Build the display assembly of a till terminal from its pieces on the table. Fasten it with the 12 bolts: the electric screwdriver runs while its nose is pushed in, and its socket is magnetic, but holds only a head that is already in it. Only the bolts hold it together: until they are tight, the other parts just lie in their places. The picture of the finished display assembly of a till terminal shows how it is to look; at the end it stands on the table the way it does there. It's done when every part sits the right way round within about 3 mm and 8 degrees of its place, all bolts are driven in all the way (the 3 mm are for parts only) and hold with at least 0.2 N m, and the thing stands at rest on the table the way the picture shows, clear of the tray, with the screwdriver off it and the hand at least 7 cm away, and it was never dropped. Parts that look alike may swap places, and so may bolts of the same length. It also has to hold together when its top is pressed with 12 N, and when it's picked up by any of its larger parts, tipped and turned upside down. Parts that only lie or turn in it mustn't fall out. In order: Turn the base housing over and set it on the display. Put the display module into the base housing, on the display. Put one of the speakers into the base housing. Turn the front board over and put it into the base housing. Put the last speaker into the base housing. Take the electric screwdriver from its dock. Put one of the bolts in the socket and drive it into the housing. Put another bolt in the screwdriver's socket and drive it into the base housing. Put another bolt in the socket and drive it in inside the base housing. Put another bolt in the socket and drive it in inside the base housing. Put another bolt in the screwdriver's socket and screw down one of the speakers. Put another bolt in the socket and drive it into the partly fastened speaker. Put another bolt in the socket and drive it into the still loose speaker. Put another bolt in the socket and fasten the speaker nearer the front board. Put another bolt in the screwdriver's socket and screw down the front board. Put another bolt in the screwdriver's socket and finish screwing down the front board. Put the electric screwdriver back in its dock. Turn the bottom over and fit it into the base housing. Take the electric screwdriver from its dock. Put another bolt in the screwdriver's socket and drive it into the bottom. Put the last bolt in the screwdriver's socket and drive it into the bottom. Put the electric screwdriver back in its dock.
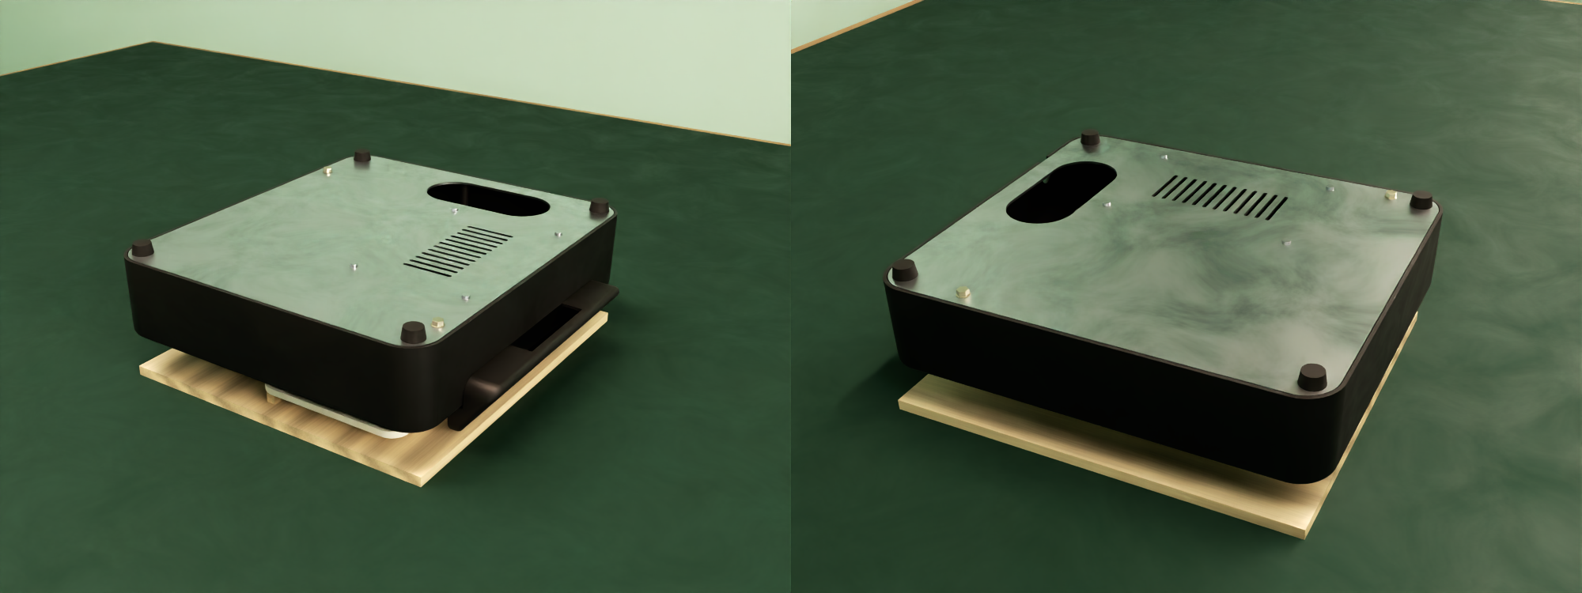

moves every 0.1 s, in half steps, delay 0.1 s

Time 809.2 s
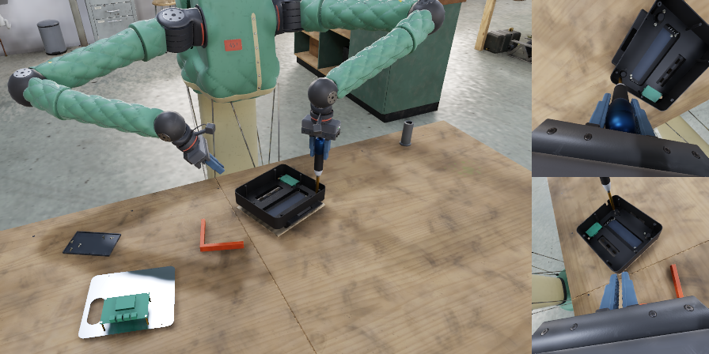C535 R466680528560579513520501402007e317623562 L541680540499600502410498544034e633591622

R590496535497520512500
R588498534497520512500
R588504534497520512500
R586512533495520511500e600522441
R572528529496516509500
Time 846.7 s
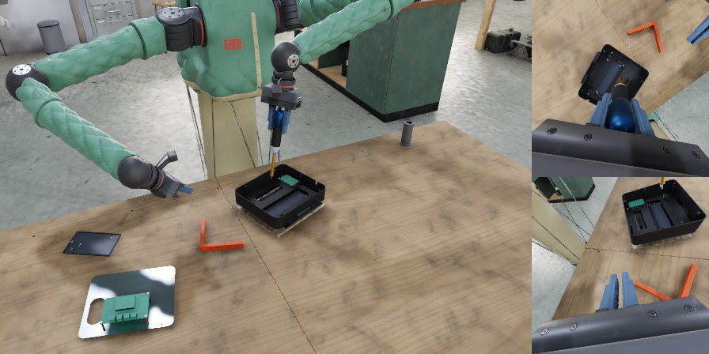C535 R438692517552565555572500431008e315619563 L513653535490599491411495545034e617562614

L598506501515498487500e521508516
L594514502513500486500
L572532502510500489500
L541554501507500494500
L522566501e494540475
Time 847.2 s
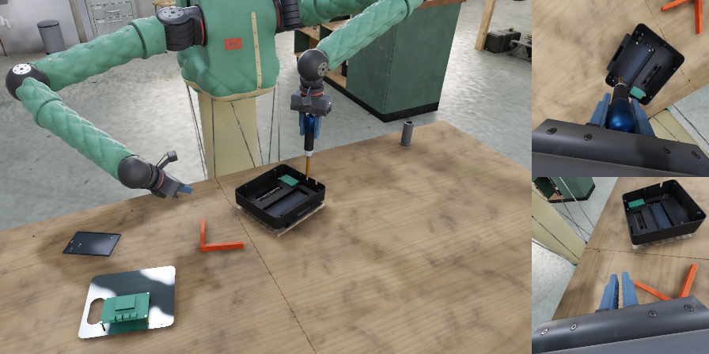C535 R438692517552565555572500431008e315619563 L533659535499600501410498544034e622564619

L506566501
L501554503
L503538503
L503520503
L502512505
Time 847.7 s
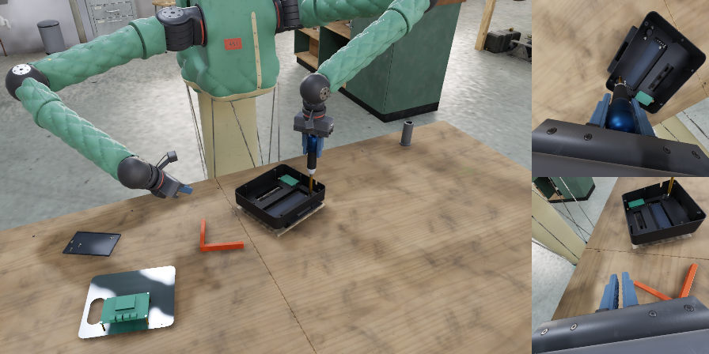C535 R438692517552565555572500431008e315619563 L535675534499600502411498545034e622572615

L500504504
hold
hold
hold
hold
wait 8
